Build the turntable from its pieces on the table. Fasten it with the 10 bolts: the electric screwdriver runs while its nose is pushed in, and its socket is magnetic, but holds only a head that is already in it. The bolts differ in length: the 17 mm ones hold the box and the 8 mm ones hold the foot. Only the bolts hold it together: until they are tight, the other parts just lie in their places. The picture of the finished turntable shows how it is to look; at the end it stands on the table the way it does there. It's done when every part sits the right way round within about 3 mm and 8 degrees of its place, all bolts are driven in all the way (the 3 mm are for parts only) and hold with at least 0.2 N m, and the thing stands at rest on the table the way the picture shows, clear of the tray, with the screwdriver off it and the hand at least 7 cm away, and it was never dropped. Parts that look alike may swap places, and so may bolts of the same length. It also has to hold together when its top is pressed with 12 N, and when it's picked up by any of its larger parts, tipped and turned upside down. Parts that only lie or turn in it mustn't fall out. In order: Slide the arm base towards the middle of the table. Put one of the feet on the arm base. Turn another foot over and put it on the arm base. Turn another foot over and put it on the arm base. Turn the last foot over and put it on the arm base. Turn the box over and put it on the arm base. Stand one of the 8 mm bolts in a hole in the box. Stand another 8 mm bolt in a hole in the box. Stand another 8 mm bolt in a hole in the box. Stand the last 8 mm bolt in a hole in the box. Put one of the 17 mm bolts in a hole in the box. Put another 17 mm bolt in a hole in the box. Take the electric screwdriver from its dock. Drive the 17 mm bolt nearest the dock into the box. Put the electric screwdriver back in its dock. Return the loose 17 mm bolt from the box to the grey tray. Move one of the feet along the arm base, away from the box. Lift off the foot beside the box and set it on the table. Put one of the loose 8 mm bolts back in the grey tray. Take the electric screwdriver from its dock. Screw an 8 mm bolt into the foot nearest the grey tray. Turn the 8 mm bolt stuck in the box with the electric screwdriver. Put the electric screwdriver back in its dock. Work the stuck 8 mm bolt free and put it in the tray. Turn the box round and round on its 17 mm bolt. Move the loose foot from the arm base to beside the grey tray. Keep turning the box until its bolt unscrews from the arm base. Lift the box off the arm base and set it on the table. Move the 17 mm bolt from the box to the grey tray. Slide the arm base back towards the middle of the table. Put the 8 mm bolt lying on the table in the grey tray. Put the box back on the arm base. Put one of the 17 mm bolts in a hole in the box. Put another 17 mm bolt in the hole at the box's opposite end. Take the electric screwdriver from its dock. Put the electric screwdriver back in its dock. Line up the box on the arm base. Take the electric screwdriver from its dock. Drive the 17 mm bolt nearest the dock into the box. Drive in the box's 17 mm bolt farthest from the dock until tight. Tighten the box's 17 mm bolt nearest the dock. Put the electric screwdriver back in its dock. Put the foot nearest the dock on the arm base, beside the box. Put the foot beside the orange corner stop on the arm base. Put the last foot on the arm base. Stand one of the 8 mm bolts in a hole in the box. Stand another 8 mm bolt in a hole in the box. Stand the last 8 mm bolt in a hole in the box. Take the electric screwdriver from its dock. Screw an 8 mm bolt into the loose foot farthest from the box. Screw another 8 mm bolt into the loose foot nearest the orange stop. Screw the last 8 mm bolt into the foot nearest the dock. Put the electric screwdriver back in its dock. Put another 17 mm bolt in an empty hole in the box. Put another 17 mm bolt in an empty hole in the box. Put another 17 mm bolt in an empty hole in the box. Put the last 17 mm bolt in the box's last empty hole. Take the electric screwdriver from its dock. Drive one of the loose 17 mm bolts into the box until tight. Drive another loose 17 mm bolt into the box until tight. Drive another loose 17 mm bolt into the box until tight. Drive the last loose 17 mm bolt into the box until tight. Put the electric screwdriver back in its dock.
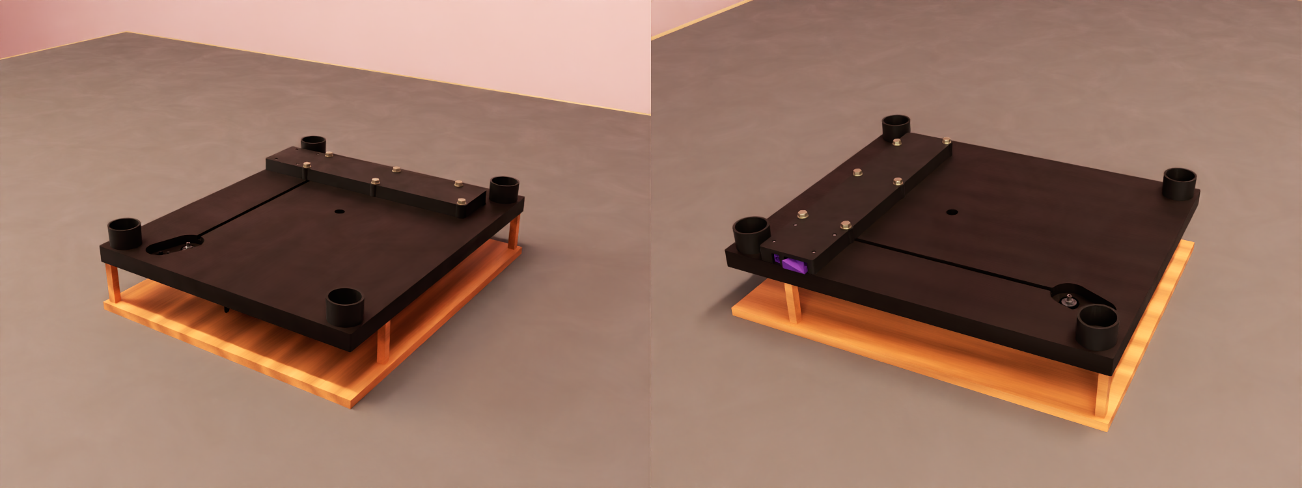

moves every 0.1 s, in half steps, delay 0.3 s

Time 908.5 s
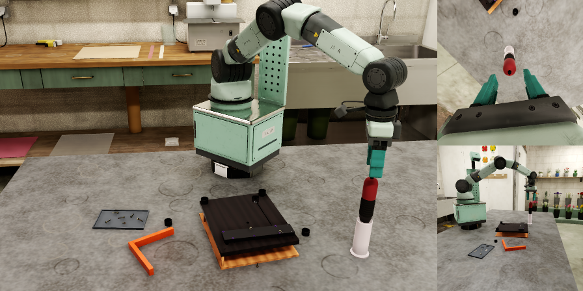C524 R598617476506600502523497597056e543536535

R426560503559540474500
R424562504556542485500
R416568501549546498500
R419566502532548516500
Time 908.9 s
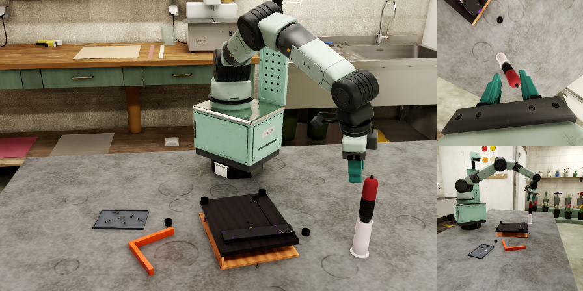C524 R584625477529590532540458582026e528547525

R414568502514550533500
R416568501495550544500
R420564501477546549500
R425560501467540551500
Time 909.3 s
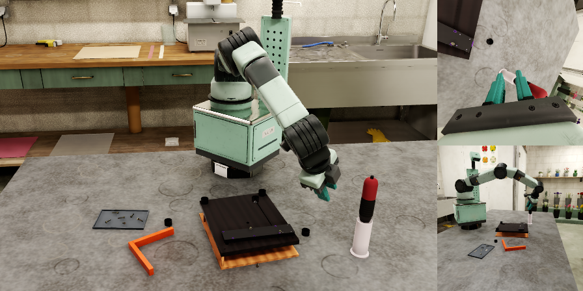C524 R569637477537582543563444554026e518555521

R428558502459536550500
R441552501461528540500
R462546501472518527500
R481532499483508514500
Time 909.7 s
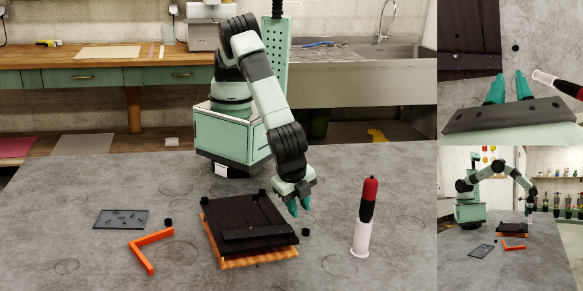C524 R553651477516597520591477535026e522542527

R494516501
hold
hold
hold
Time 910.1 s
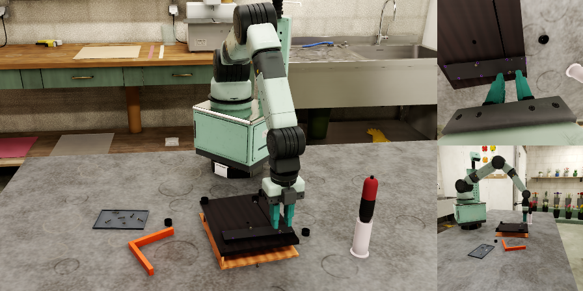C524 R545659478501600501597499526026e529539529

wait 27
R500502500500502500488
R501510502
R499520503501502502500
R499524503
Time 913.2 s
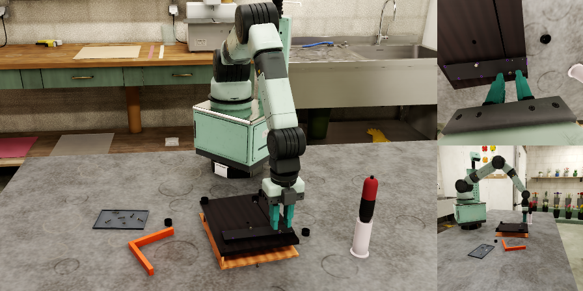C524 R545659478500600501596499526026e529540529

R500520500
R500512500
R500508500
hold
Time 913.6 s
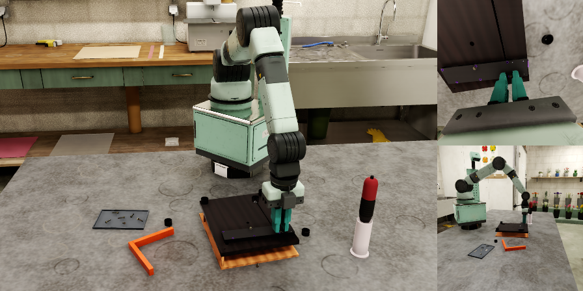C524 R545663478500600501597500525014e530542528

hold
R500500500499500498486
hold
R500500500500500500500
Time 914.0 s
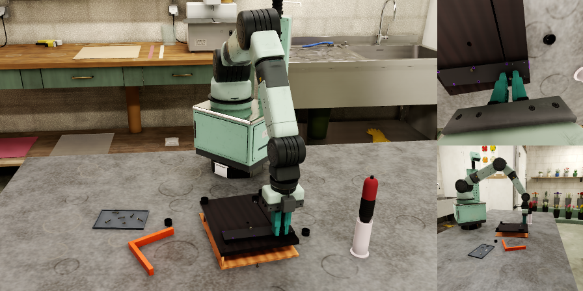C524 R545665478500600501597500525014e531543528

hold
hold
hold
hold
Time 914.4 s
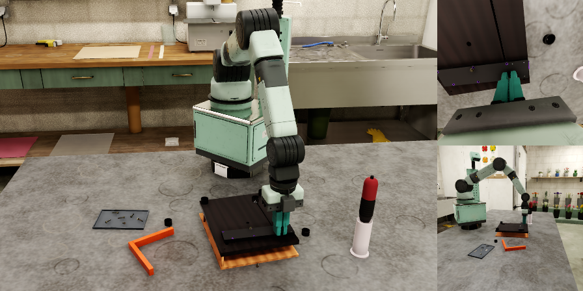C524 R545665478500600500597500525006e530543528

hold
hold
hold
hold
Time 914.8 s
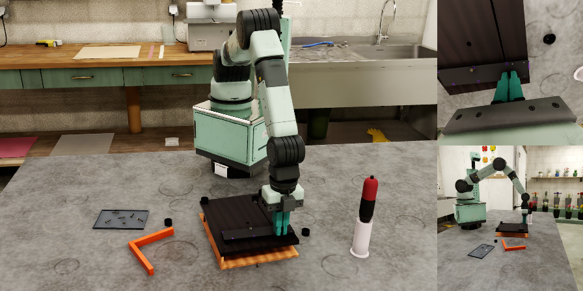C524 R545665478500600500597500525006e530543528

hold
hold
hold
hold
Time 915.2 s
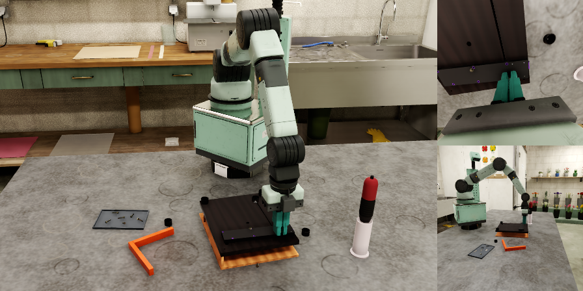C524 R545665478500600500597500525006e530543528

hold
hold
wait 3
R501500502500496500500
R501500502502492499500
